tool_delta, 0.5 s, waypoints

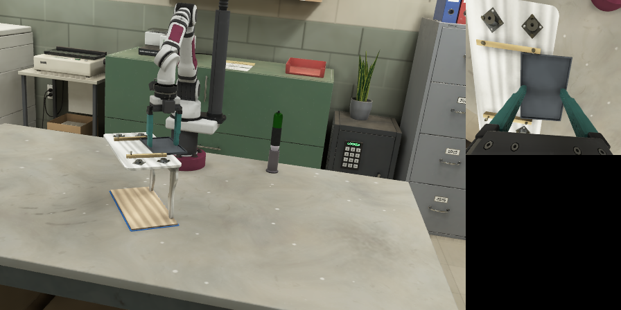R -166 463 1442, 0 100 0, 89 0 45, 71. Camera 669, 3 32 95, 100 -9 0

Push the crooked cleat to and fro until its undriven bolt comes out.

R500497500500500496509
